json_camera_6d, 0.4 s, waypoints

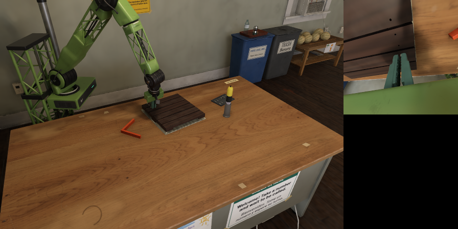R -117 -43 1530, -9 67 74, -84 35 -41, 6. Base. Camera 876, -1 -83 -56
{"arm": {"position": [-0.117, -0.043, 1.530], "rotation": [0.534, 0.656, -0.534, -0.841, 0.348, -0.414], "gripper": 0.006}, "base": [0.000, 0.000, 0.000]}

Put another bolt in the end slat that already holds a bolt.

{"arm": {"position": [-0.117, -0.040, 1.532], "rotation": [0.534, 0.656, -0.534, -0.841, 0.348, -0.414], "gripper": 0.007}, "base": [0.000, 0.000, 0.000]}
